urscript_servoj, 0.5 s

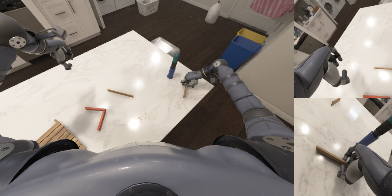R joints 31 46 -30 78 88 -78 -60, 510 -298 8, -13 5 -99, 34 94 0, 4, tips 18 33 105, 19 61 106, 7 44 71, -10 40 63, -21 39 57. L joints 45 67 -24 128 58 -98 53, 470 332 274, 0 0 -100, -98 -21 0, 18, tips 17 -24 106, 17 -70 108, 6 -44 74, -10 -40 66, -22 -39 59. Torso joints 665. Base. Camera 114 -2 597, 47 -1 -89, -2 -100 0
servoj([0.5362, 0.7950, -0.5212, 1.3557, 1.5329, -1.3603, -1.0505]) # right
rq_move(244) # right
set_thumb([0.018, 0.033, 0.105]) # right
set_index([0.019, 0.061, 0.106]) # right
set_middle([0.007, 0.044, 0.071]) # right
set_ring([-0.010, 0.040, 0.063]) # right
set_little([-0.021, 0.039, 0.057]) # right
servoj([0.7879, 1.1772, -0.4206, 2.2364, 1.0151, -1.7094, 0.9283]) # left
rq_move(208) # left
set_thumb([0.017, -0.024, 0.106]) # left
set_index([0.017, -0.070, 0.108]) # left
set_middle([0.006, -0.044, 0.074]) # left
set_ring([-0.010, -0.040, 0.066]) # left
set_little([-0.022, -0.039, 0.059]) # left
set_torso([0.665])
set_base([0.000, 0.000, 0.0000])

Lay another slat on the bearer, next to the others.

servoj([0.5563, 0.7864, -0.5234, 1.2946, 1.5587, -1.4024, -1.0707]) # right
rq_move(231) # right
set_thumb([0.018, 0.028, 0.108]) # right
set_index([0.017, 0.066, 0.108]) # right
set_middle([0.007, 0.044, 0.070]) # right
set_ring([-0.010, 0.040, 0.064]) # right
set_little([-0.020, 0.039, 0.058]) # right
servoj([0.7883, 1.1761, -0.4215, 2.2347, 1.0144, -1.7093, 0.9274]) # left
set_index([0.017, -0.069, 0.108]) # left
set_ring([-0.010, -0.040, 0.065]) # left
set_little([-0.021, -0.039, 0.059]) # left
